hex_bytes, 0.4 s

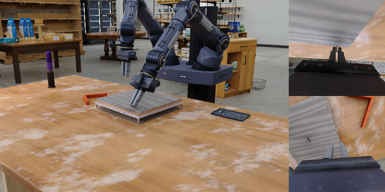R -98 284 1422, -7 100 -7, -55 2 83, 21. L -45 354 1130, -43 78 -46, 73 0 -68, 6. Base. Camera 431, 0 27 96, 100 0 0

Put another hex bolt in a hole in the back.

800800800800800800CE282B80A824800800800FFF800800800
